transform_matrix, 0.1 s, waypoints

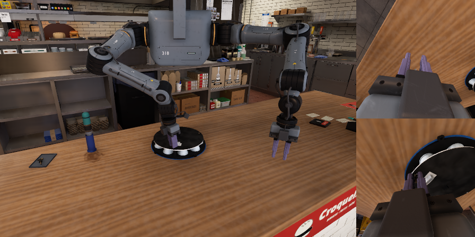R 323 -25 77, -11 13 -98, -82 -56 2, 13. L 522 398 147, 6 -3 -100, -46 -89 0, 28. Base. Camera 1249 25 597, -92 -3 -38, -3 100 0
right matrix: 0.554 -0.825 -0.114 0.323 -0.814 -0.565 0.134 -0.025 -0.175 0.018 -0.984 0.077; gripper: 0.013
left matrix: 0.886 -0.460 0.059 0.522 -0.459 -0.888 -0.032 0.398 0.067 0.001 -0.998 0.147; gripper: 0.028
base: 0.000 0.000 0.000

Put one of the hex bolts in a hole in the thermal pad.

right matrix: 0.553 -0.825 -0.118 0.323 -0.815 -0.565 0.132 -0.024 -0.176 0.023 -0.984 0.077; gripper: 0.000
left matrix: 0.886 -0.460 0.059 0.522 -0.459 -0.888 -0.032 0.398 0.067 0.002 -0.998 0.147
base: 0.000 0.000 0.001
